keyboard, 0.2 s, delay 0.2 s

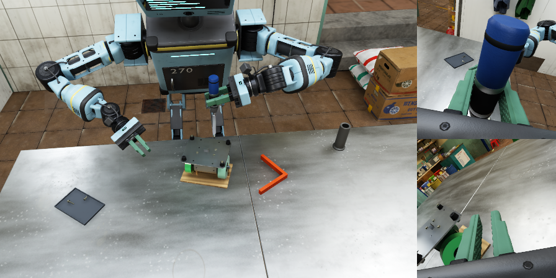R -244 807 828, 67 21 -72, -73 36 -58, 14. L -14 628 875, -96 25 -10, -11 0 99, 31. Base. Camera 948, -2 67 74, 100 3 0

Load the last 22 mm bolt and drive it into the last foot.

R> a16 f4 s8 i5 e6 l2 L> d9 f11 w2 x31
